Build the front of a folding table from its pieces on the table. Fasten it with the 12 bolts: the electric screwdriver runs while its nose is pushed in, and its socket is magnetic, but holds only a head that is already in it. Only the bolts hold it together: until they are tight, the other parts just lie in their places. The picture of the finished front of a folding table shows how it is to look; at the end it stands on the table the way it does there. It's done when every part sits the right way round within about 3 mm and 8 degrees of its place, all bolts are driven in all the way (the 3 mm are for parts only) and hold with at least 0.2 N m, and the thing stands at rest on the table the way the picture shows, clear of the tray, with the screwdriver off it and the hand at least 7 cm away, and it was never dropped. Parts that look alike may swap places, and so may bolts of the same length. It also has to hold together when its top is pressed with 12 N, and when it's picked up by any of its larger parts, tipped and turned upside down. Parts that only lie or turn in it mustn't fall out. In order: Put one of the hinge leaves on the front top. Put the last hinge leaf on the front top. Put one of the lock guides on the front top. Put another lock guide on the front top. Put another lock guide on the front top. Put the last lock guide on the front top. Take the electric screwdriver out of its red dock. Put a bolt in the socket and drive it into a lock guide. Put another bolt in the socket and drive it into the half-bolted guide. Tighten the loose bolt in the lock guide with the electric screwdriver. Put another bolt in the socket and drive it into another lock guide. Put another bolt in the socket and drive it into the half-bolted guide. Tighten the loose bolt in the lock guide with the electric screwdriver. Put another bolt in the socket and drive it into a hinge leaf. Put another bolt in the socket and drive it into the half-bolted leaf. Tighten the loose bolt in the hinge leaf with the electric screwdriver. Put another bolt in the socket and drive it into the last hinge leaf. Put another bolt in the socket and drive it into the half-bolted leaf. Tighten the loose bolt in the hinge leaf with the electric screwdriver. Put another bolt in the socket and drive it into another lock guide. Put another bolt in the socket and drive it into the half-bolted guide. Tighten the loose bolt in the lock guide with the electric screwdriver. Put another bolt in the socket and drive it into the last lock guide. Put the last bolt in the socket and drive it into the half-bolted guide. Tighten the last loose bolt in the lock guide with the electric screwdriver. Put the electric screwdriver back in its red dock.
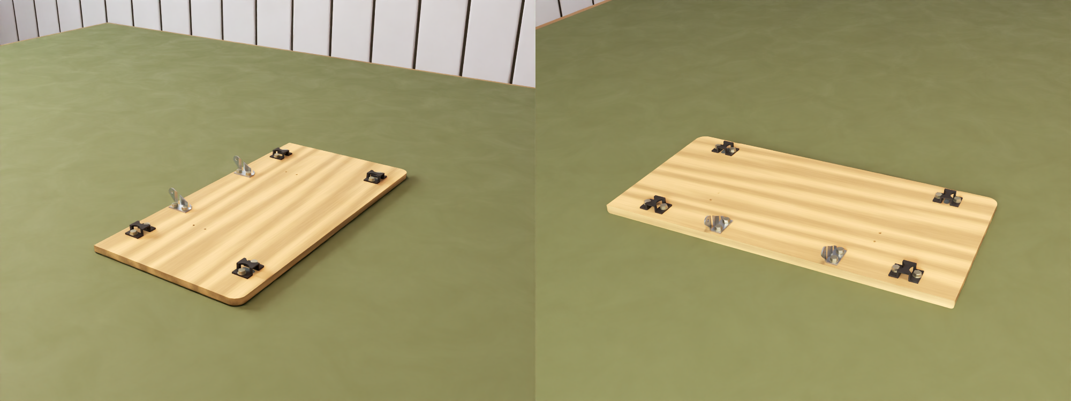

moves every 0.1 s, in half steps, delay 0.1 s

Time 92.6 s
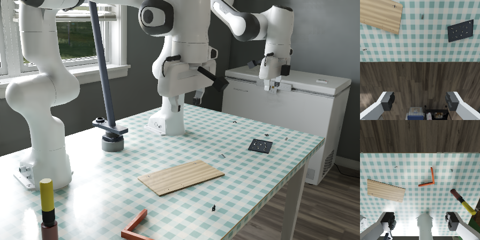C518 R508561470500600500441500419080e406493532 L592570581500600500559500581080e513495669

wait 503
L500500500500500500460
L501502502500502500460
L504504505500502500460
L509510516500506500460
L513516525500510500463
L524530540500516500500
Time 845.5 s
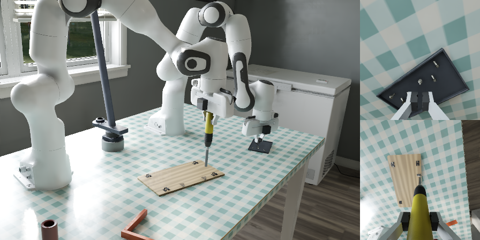C518 R533599554500600501556501417029e425498539 L604652650500600500586500551006e543508667

L500520500500498500500
hold
L500502500
hold
hold
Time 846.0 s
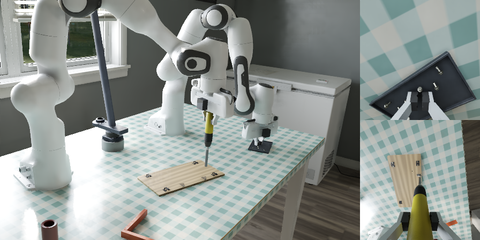C518 R533599554500600501556501417029e425498539 L604656650500600500585500552006e546510666

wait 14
L500502500500500500497
hold
hold
hold
L500500500500500500497
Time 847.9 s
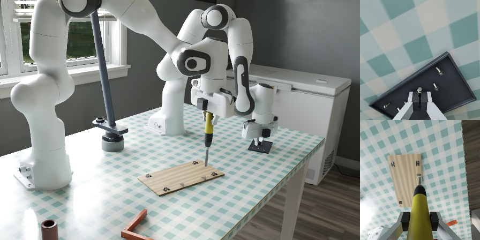C518 R533599554500600501556501417029e425498539 L604656650500600500585500552002e547510666

hold
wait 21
R501498502
R501496504500504500500 L500496500
R502494506500508500500 L500492500
R501492509500512500500 L499484498500498503500
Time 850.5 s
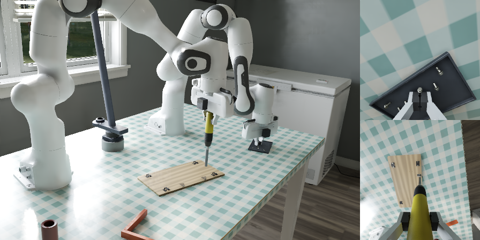C518 R533598554500600501554501416029e425499539 L604655650500600500585500552002e547510666

R502490513500516500500 L493478493497494507500
R504486519500522500500 L484474482495486511500
R506482523500526500500 L472474471492478516500
R506480525500530500500 L462478461491474521500
R504480526500534500500 L457480454492472523500
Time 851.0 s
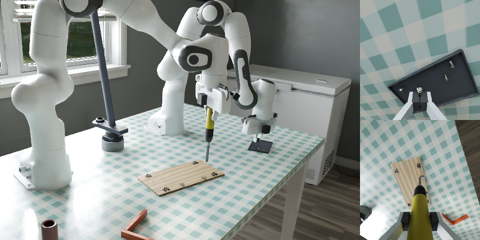C518 R534595559500600501537501407029e425498540 L600650646492600495578510562002e542506669

R505480528500536500500 L456482453493472525500
R505480528500534500500 L458482452494472526500
R505482531500534500500 L458482452495472528500
R504482529500534500500 L455484451495474528500
R504480529500534500500 L455486451495474528500
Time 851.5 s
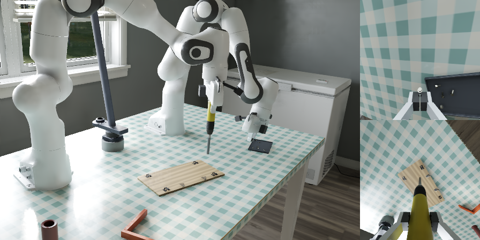C518 R535591566501600501504501400029e425499542 L588645633472595485555529579002e538504669

R504480526500534500500 L458486452498474528500
R504480526500536500500 L459484453499474530500
R504482526500534500500 L459484453499474530500
R503484525500530500500 L459486453499474530500
R504484519500526500500 L458488452502476530500
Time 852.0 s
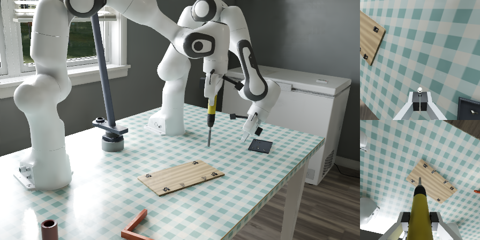C518 R536586573501600500472500404029e425499543 L577641620454585474525541588002e537504667

R504486519502520499500 L455490451503478532500
R504490516500516500500 L457490450503478532500
R503492510500512500500 L456490453505478531500
R502494506500508500500 L455488454506480533500
L455488454506480533500
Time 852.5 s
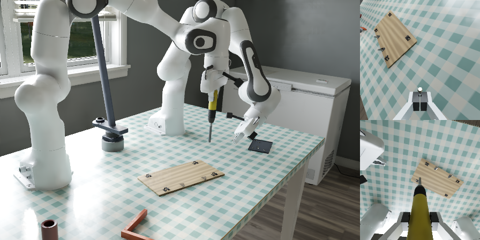C518 R537583577501600500457501410029e426499544 L566638607438571466495540592002e538505665

L453490452507480534500
L453492452507482534500
L455492451507484534500
L456490453509484533500
L455488454510486535500
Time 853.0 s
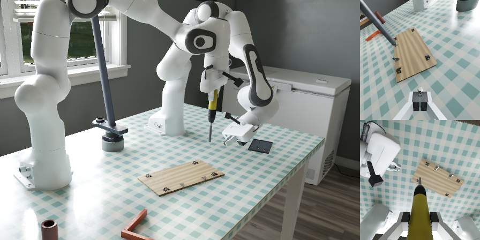C518 R537583578501600500456501410029e426499544 L554635594426552459469527591002e542509661

L454488457510488535500
L455490458510488535500
L458494462509490530500
L467496467509492526500
L472500475505494521500
